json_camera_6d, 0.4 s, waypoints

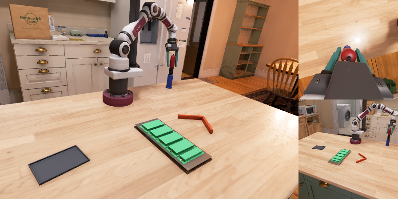R 159 -239 1271, 0 100 6, -96 2 -28, 48. Camera 431, 9 -92 -39
{"arm": {"position": [0.159, -0.239, 1.271], "rotation": [0.278, 0.056, -0.959, -0.961, 0.015, -0.277], "gripper": 0.048}}

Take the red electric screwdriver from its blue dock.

{"arm": {"position": [0.159, -0.239, 1.271], "rotation": [0.277, 0.059, -0.959, -0.961, 0.015, -0.276], "gripper": 0.000}}
